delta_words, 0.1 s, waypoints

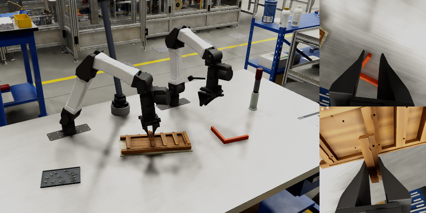R -21 790 1211, 13 97 -22, 98 -10 16, 21. L 236 766 1458, -4 98 -21, 77 17 62, 30. Camera 873, 1 48 88, 100 -2 0

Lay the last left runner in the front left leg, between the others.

R left 39 down 10 away 13 tipaway 14 tipleft 7 close 10 L right 23 up 3 away 36 tipaway 3 cw 12 tipright 9
